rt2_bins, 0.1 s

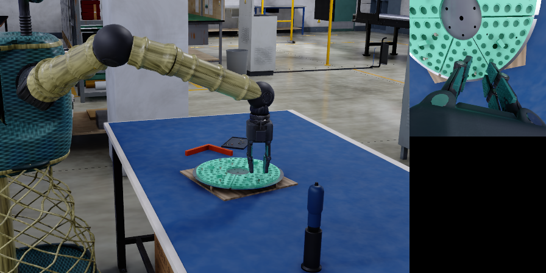R 704 -679 79, 0 0 -100, 94 -35 0, 34. Base. Camera -30 -2162 646, 33 90 -27, 94 -35 0

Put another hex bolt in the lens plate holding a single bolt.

0 128 128 128 128 128 128 178 128 128 128
